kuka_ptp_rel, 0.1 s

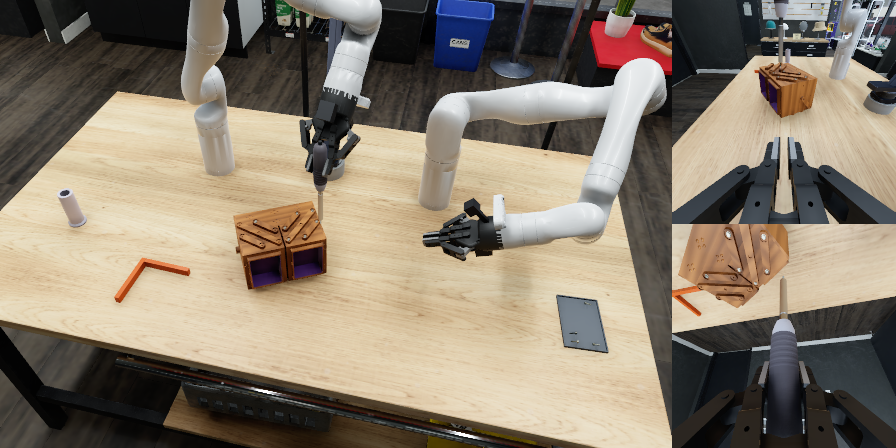R joints 50 28 -36 80 58 86 74, 405 79 357, 65 -14 -75, 23 97 1, 29. L joints -77 66 -59 106 -10 64 118, 394 338 180, 1 -93 -36, -100 -2 2, 8. Camera 1250 296 1046, -69 -15 -70, -22 98 1

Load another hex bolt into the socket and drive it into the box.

R: PTP_REL {A1 -2.60, A2 -2.58, A3 -0.18, A4 4.49, A5 -0.73, A6 -2.81, A7 -0.26}
R: GRIP(0.0)
L: PTP_REL {A1 -0.62, A2 -1.94, A3 0.86, A4 -1.75, A5 1.92, A6 1.61, A7 -0.37}
L: GRIP(9.0)
